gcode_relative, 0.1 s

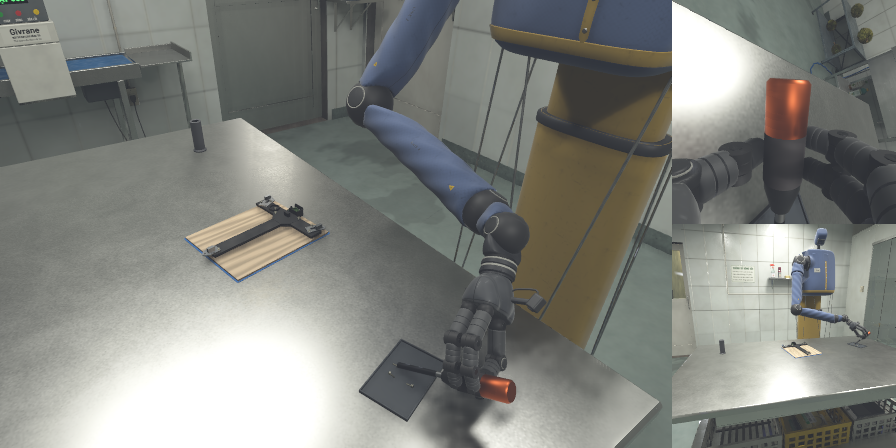R 620 265 75, 70 44 -56, 68 -17 72, 27, tips 0 -26 176, 15 24 178, -15 24 178. Base. Camera 1064 524 669, -48 -69 -54, -82 57 0

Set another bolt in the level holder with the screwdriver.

G91 G1 X-0.2 Y-1.8 Z-0.1 A0.0 B0.0 C0.0 S12.5
